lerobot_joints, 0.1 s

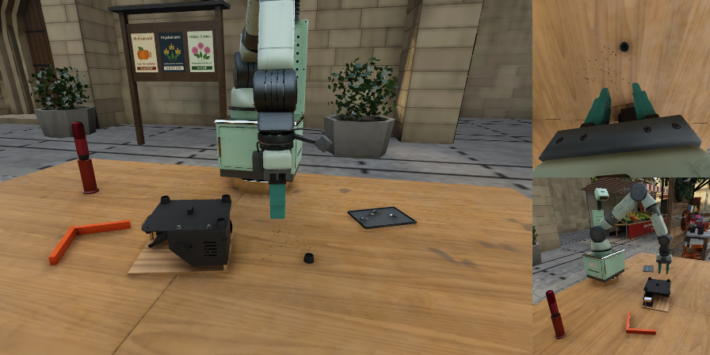R joints -26 44 -7 112 16 25 84, 417 134 112, -1 2 -100, 98 22 0, 40. Camera 934 229 353, -92 -21 -32, -22 97 0
{"j1.pos": -26.3, "j2.pos": 44.4, "j3.pos": -7.0, "j4.pos": 111.8, "j5.pos": 15.5, "j6.pos": 24.7, "j7.pos": 84.4, "grip.pos": 42}

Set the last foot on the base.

{"j1.pos": -43.7, "j2.pos": 51.2, "j3.pos": -18.4, "j4.pos": 105.6, "j5.pos": 11.8, "j6.pos": 28.3, "j7.pos": 97.3, "grip.pos": 42}
